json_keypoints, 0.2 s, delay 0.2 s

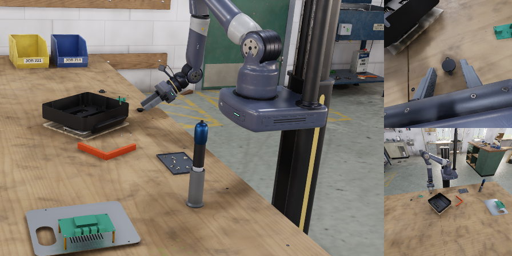R 359 -318 26, 82 -6 -58, -7 -100 0, 47. Base. Camera 1028 1602 664, -39 -86 -33, -92 39 8
{"arm": {"points": [261.7, -310.7, 95.0, 361.9, -284.0, 25.8, 357.1, -351.0, 25.8]}, "base": [0.0, 0.0, 0.000]}

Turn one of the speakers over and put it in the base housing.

{"arm": {"points": [269.9, -312.1, 91.7, 369.7, -288.0, 22.5, 365.8, -348.6, 22.4]}, "base": [0.0, -0.2, 0.000]}
